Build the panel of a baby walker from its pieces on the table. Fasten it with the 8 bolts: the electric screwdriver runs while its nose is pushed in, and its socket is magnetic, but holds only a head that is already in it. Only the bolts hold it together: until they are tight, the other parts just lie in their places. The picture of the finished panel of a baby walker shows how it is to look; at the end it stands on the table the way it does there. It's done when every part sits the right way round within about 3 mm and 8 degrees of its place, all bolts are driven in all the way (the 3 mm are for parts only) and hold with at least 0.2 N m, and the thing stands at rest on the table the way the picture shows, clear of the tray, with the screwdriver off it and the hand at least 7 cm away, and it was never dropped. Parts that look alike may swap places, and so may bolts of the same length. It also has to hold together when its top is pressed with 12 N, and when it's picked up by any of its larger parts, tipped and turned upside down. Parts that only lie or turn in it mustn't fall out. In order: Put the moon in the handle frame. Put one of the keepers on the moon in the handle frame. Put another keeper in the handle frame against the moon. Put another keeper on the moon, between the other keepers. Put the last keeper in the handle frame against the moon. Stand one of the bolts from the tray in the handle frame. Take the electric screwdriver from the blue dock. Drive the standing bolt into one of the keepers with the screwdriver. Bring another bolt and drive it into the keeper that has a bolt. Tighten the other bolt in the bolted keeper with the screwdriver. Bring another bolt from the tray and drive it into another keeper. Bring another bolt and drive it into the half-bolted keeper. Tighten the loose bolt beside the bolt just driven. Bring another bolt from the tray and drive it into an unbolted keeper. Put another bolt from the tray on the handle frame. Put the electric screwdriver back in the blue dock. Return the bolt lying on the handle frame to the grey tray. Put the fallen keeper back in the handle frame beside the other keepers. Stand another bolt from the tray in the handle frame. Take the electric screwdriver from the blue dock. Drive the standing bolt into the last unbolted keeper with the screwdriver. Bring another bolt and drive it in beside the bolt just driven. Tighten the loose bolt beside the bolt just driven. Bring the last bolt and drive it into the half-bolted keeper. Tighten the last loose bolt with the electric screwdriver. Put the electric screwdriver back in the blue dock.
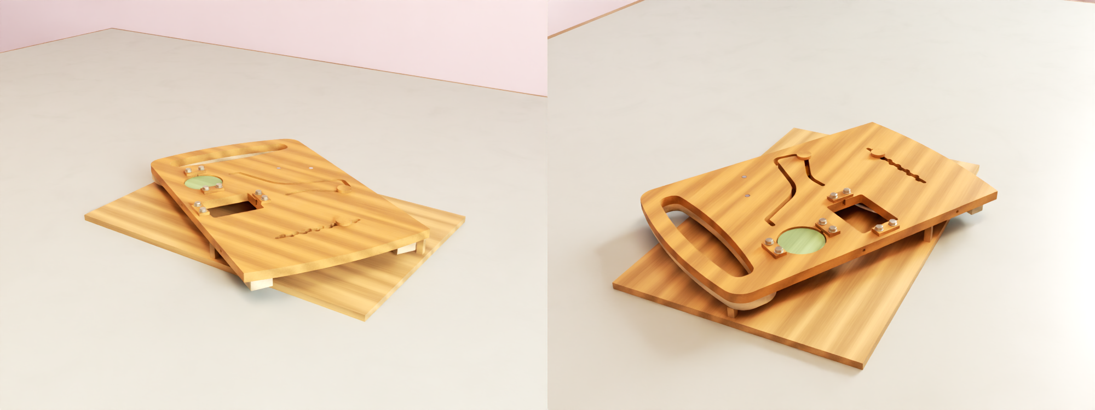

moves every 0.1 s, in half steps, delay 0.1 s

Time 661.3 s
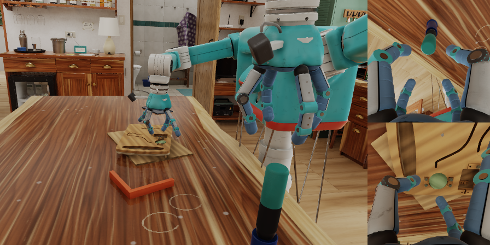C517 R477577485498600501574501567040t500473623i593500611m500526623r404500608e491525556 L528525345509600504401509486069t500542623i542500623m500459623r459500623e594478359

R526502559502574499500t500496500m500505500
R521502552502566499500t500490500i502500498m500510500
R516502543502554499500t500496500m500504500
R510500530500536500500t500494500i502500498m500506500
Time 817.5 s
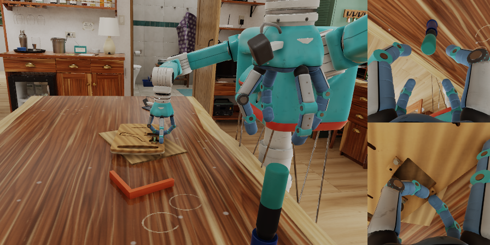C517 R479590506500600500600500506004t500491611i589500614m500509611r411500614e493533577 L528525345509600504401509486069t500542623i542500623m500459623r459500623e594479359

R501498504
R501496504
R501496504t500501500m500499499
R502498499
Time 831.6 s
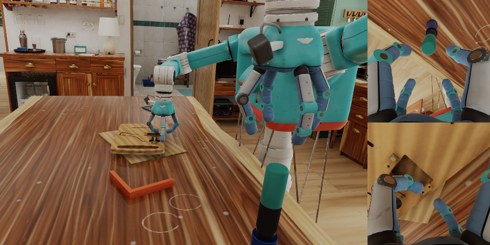C517 R480589507500600500600500506025t500480611i596500608m500519611r407500612e493532578 L528525345509600504401509486069t500542623i542500623m500459623r459500623e594479359

R501504502
hold
hold
hold
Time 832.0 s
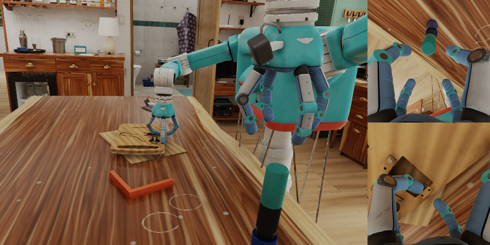C517 R480591507500600500600500506025t500480611i596500608m500519611r407500612e493533578 L528525345509600504401509486069t500542623i542500623m500459623r459500623e594479359

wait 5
R502496499
R504496499
R506496500
R506496500
R506496500
R506498500
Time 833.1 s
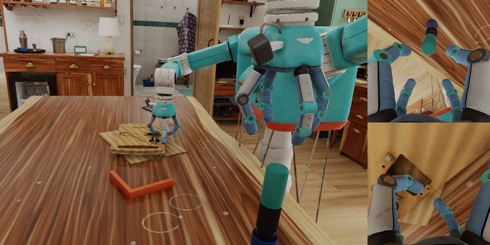C517 R481590507500600500600500506025t500480611i596500608m500519611r407500612e493533578 L528525345509600504401509486069t500542623i542500623m500459623r459500623e594479359

R506498500
hold
R504496499
hold
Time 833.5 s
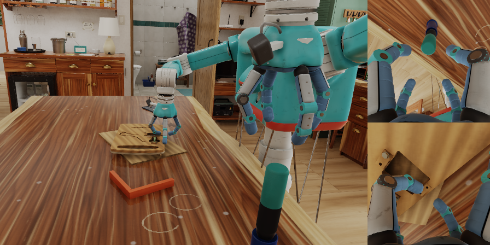C517 R481591507500600500600500506025t500480611i596500608m500519611r407500612e493533578 L528525345509600504401509486069t500542623i542500623m500459623r459500623e594479359

hold
R503496501
hold
R498494501
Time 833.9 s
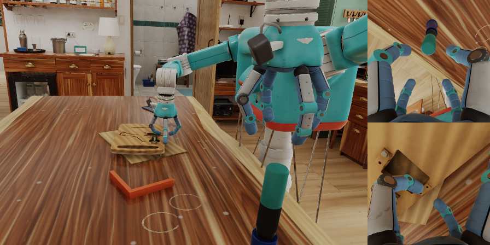C517 R482590506500600500600500506026t500480611i596500608m500519611r407500612e493533578 L528525345509600504401509486069t500542623i542500623m500459623r459500623e594479359

R496492499
R496486499
R497482499
R498480501
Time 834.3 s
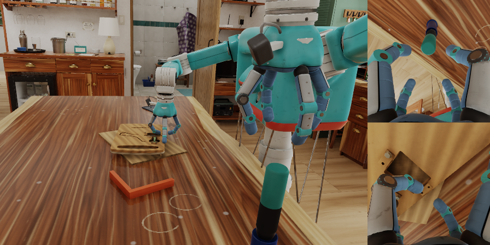C517 R481589506500600500600500506026t500480611i596500608m500519611r407500612e493533578 L528525345509600504401509486069t500542623i542500623m500459623r459500623e594479359

R501480502
R501482502
R500486500
R502490499
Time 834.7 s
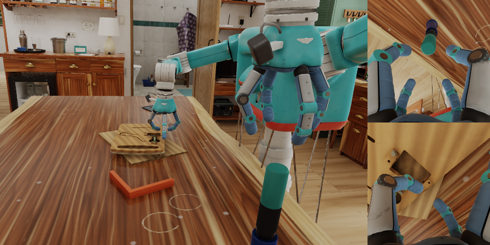C517 R481586507500600500600500506026t500480611i596500608m500519611r407500612e492531578 L528525345509600504401509486069t500542623i542500623m500459623r459500623e594479359

hold
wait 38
Rt500502500m500498500
R499490504t500501499m500498499
R497478509t500503498i497500503m500495497r498500498
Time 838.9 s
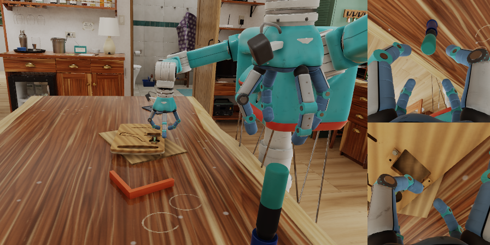C517 R481585507500600500600500506024t500481611i596500608m500519611r407500612e492530578 L528525345509600504401509486069t500542623i542500623m500459623r459500623e594479359

R493474536t500503498i495500504m500495497r501500501
R487476570i495500504m500496498r502500502
R482482592i495500504r502500502
R482490599t500502500i495500504m500498500r503500502
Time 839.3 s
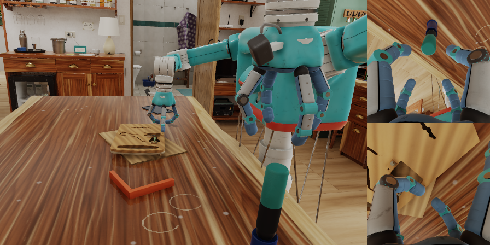C517 R479581515499600500600501506017t500484609i592500612m500514609r409500613e493528586 L528525344509600504401509486069t500542623i542500623m500459623r459500623e594479359

R484494598500502500500i495500504m500498500 L502498499
R481494597i494500504m500498500r502500501
R481496597t500502500m500498500
R483498596m500498500
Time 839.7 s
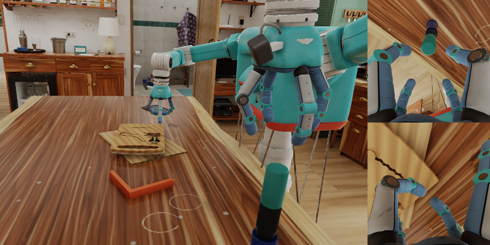C517 R475580536499600500600501505013t500486609i587500616m500512609r415500617e499525605 L528525344509600504401509486069t500542623i542500623m500459623r459500623e594479359

R483498596500502500500t500502500i497500502r497500498
R481498597t500502500i497500502m500498500
R481498595
R481496595502502499500t500502500m500498500
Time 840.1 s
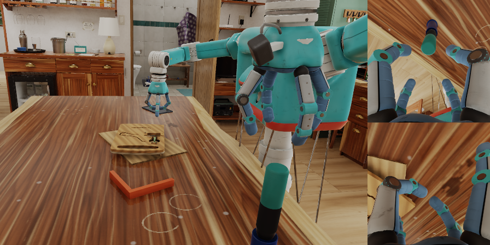C517 R471580558500600500600500505009t500488609i583500619m500510609r416500618e508521620 L529525344509600504401509486069t500542623i542500623m500459623r459500623e594479359

R481496595m500498499
R482498599m500498499
R482496599t500501500
R482496599500502500500t500501500m500498500
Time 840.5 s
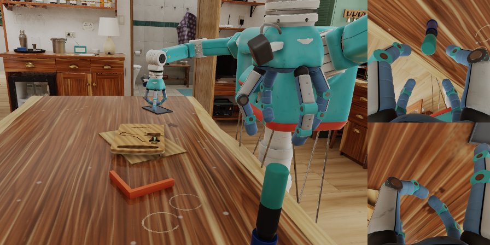C517 R466580579500600500600500504005t500490609i581500620m500508608r415500618e517516630 L529525344509600504401509486069t500542623i542500623m500459623r459500623e594479359

R482498599t500501500
R484502598t500499502i511500492m500503503r492500494
R483512594m500504503
R481520590i510500493
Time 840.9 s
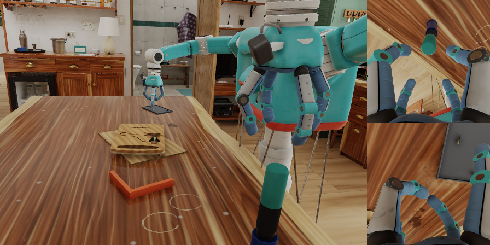C517 R462581601500600500600500503003t500491610i583500618m500507609r414500617e524513635 L529525344509600504401509486069t500542623i542500623m500459623r459500623e594479359

R483526582501502502500i508500494
R486528572r497500497
R490522552r497500497
R494514534r497500497
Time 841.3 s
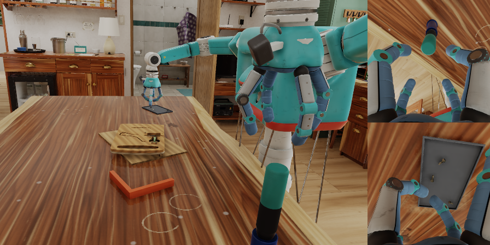C517 R458587619500600500600500502007t500490611i595500610m500511611r407500612e526514636 L529525345509600504401509486069t500542623i542500623m500459623r459500623e594479359

R499506515
Rr495500495
hold
R500496500r497500497
Rr497500497
